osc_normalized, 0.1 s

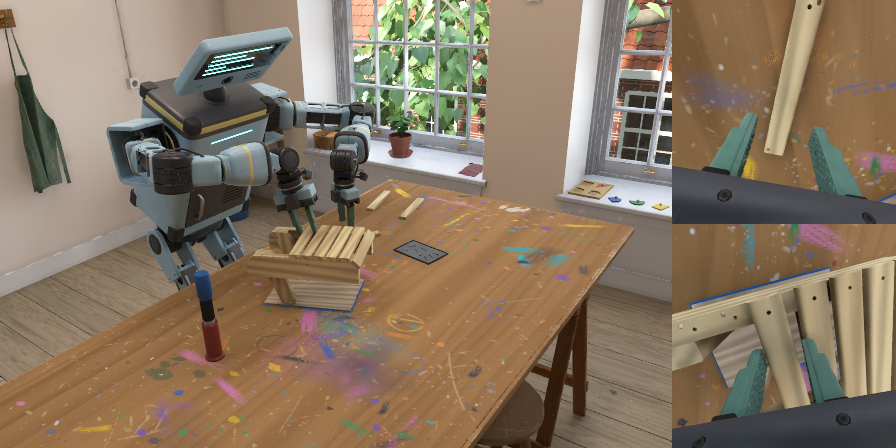R 495 -57 182, 23 10 -97, 88 40 25, 35. L 411 227 83, 0 0 -100, 92 -40 0, 49. Base. Camera 1550 -1178 868, -59 70 -40, 78 62 -6

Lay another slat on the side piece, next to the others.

[0.008, 0.005, 0.000, 0.000, 0.000, 0.000, 0.37, 0.000, 0.000, 0.000, 0.000, 0.000, 0.000, 0.10, 0.000, 0.000, 0.000]
